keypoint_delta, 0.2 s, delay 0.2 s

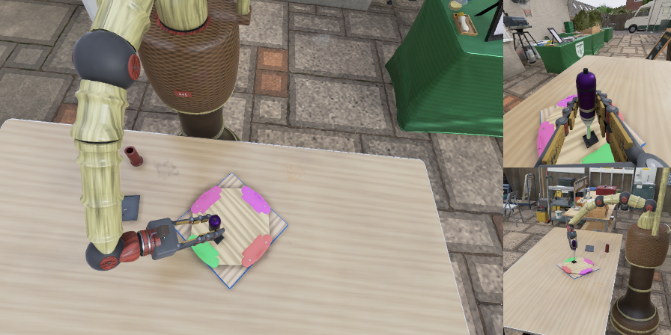R -52 768 188, 85 41 34, 36 2 -93, 34. Base. Camera 959, 7 89 45, 100 -8 0

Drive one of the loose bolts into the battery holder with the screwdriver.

R508521500512489483501486507
